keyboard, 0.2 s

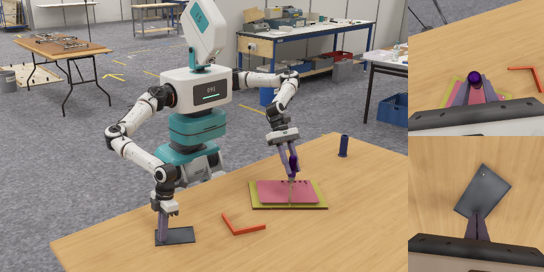R -172 909 1230, -11 99 -7, 55 0 -83, 2. L 343 750 1439, 24 81 -53, -91 0 -41, 32. Base. Camera 925, -1 38 92, 100 2 0

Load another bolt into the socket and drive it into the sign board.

R> x2 L> d1 x31
